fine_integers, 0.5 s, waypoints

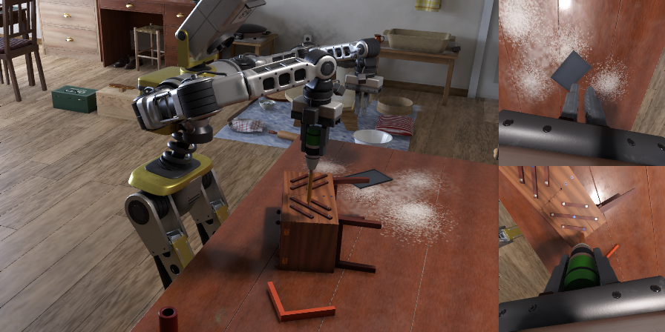R 472 -135 340, -1 0 -100, 100 0 -1, 37. L 398 408 265, -1 0 -100, -100 0 1, 12. Base. Camera 987 -1351 885, -45 79 -41, 86 50 2
47184,-13519,34045,-22174,-22124,40,3659,39822,40795,26500,22214,-22134,-33,1155,0,0,0

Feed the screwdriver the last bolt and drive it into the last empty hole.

47695,-13569,33507,-22233,-22183,3,0,39784,40800,26532,22226,-22138,-11,1155,6,2,0
